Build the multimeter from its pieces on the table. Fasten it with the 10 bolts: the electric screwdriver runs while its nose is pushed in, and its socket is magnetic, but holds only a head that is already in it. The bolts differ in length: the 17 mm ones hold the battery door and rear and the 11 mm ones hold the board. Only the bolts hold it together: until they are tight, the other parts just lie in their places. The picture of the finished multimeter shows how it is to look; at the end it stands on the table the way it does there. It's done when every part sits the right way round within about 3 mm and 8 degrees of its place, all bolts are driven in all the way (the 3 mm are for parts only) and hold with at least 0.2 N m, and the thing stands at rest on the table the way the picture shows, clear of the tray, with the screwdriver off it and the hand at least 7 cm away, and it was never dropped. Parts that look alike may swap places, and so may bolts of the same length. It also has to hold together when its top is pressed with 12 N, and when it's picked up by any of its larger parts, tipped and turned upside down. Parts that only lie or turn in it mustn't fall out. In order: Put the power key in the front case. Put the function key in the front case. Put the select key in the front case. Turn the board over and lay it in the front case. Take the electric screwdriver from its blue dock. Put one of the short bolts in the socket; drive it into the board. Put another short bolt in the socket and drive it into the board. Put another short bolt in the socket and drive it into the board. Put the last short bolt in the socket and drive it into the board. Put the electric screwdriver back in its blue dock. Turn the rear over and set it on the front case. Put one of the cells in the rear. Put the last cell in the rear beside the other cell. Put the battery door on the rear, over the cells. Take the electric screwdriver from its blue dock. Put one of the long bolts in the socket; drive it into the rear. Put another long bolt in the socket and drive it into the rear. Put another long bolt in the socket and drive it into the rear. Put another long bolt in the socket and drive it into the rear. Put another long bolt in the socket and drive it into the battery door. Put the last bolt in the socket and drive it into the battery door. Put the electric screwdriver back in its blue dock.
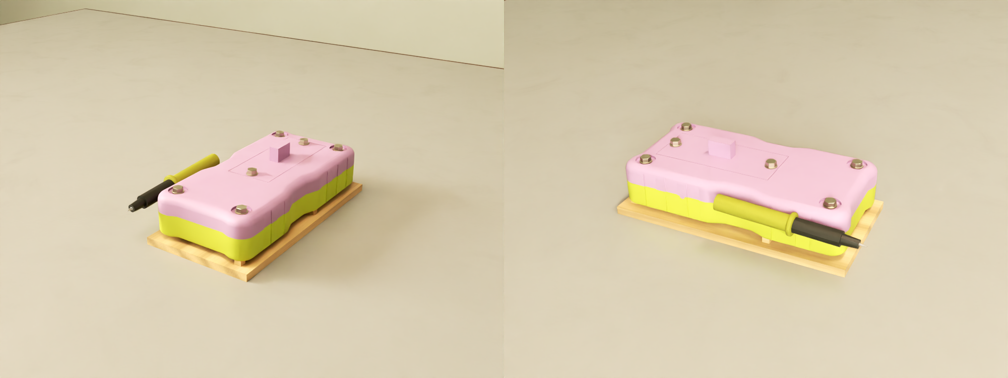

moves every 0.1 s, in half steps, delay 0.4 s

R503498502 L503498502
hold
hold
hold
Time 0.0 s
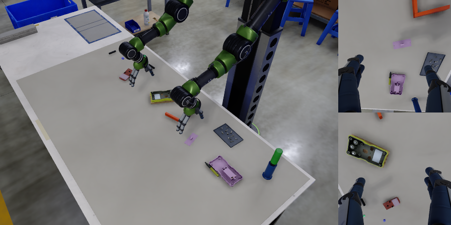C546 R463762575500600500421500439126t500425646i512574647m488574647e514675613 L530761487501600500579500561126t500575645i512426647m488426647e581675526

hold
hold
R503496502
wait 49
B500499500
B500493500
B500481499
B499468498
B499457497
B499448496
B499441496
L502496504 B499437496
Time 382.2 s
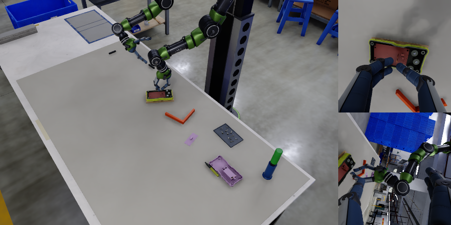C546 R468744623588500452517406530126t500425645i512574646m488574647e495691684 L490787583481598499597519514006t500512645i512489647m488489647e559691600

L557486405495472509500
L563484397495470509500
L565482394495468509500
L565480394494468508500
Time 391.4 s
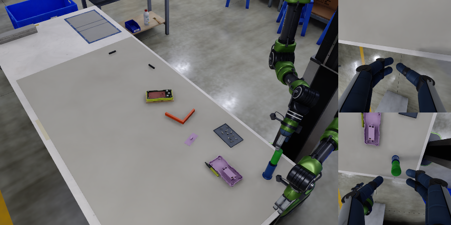C546 R624740440500600500562500578049t500466645i512533646m488533647e640701538 L620780385472594479576535555006t500512645i512489647m488489647e683697443

hold
hold
hold
hold
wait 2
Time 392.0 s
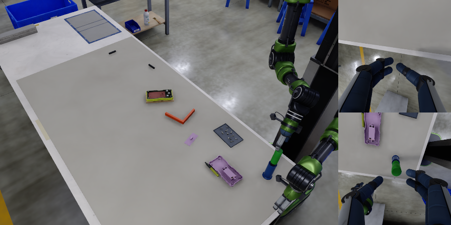C546 R624740439500600500562500579050t500466645i512533646m488533647e640701538 L620780385472594479576535555006t500512645i512489647m488489647e683697443

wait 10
Rt500501500i500499500m500499500
R503506502
R506518502
R509538502
R510556500500502500500
R507570501
R503578502
R502580504
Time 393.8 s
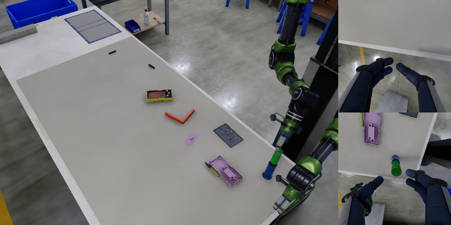C546 R625742439500600500562500579048t500467645i512532646m488532647e640701538 L620780385472594479576535555006t500512645i512489647m488489647e683697443

R502582504
R505584504
R508584503
R506572502
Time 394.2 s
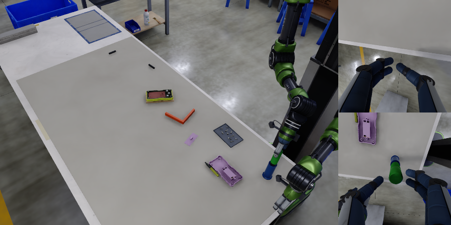C546 R626756439500600500563500578048t500467645i512532646m488532647e640701539 L620780385472594479576535555006t500512645i512489647m488489647e683697443

R503554502
R500532503
hold
hold
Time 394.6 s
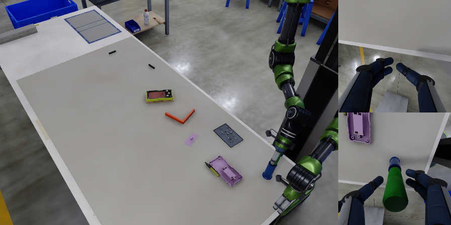C546 R627770439500600500563500578048t500467645i512532646m488532647e641701538 L620780385472594479576535555006t500512645i512489647m488489647e683697443

hold
hold
hold
hold
